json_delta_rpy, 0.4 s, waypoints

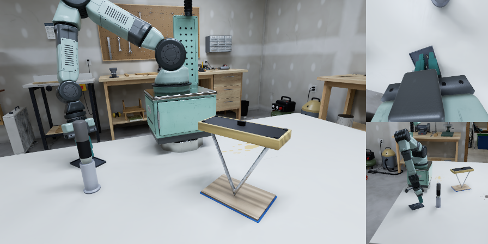R 76 -375 53, 20 12 -97, 49 -87 0, 13. Camera 816 -258 370, -91 30 -30, 33 94 -4

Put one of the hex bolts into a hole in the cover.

{"arm": {"position": {"x": 0.0, "y": 6.1, "z": -11.9}, "rotation": {"roll": 1.0, "pitch": -2.1, "yaw": 15.0}}}
